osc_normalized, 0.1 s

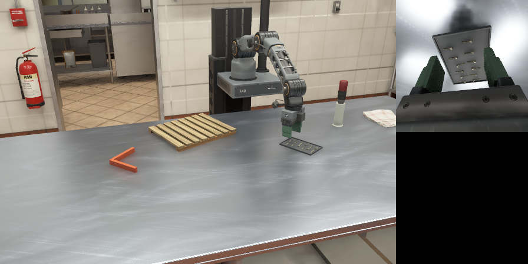R 676 -18 56, 1 2 -100, -50 86 1, 64. Base. Camera 1879 -716 638, -89 22 -40, 25 97 -2

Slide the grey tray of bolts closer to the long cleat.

[0.033, 0.023, -0.025, 0.002, -0.025, -0.007, -0.37, 0.000, 0.000, 0.000]
